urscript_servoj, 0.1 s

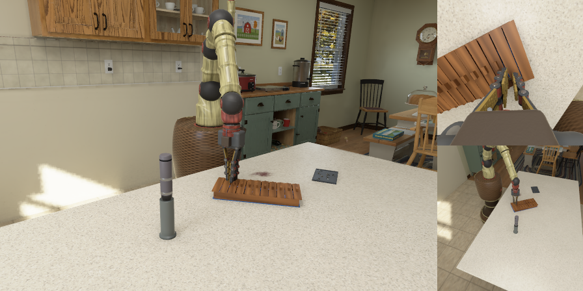R joints 32 20 35 87 1 37 40, 521 -303 50, 2 1 -100, -96 -29 -2, 10. Torso joints 154. Base. Camera 1307 -1064 474, -72 64 -27, 66 75 2
servoj([0.5613, 0.3472, 0.6093, 1.5200, 0.0253, 0.6535, 0.6955])
rq_move(235)
set_torso([0.154])
set_base([0.000, 0.000, 0.0000])

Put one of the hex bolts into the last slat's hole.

servoj([0.5623, 0.3521, 0.6106, 1.5173, 0.0262, 0.6514, 0.6945])
